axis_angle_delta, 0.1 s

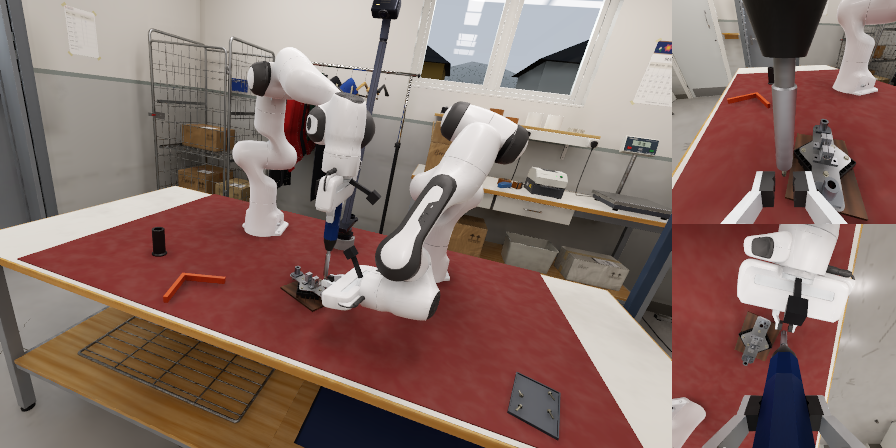R 509 89 310, 0 0 -100, 100 0 0, 34. L 512 104 124, -21 -96 -18, -98 21 0, 15. Camera 1262 304 576, -90 -25 -35, -31 94 13

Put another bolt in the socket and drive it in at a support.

right position: -1.3 -2.0 0.1; rotation: -0.02 0.01 -1.00 1.8; gripper: 2.4
left position: -0.5 1.3 -0.2; rotation: 0.09 -0.04 -1.00 0.2
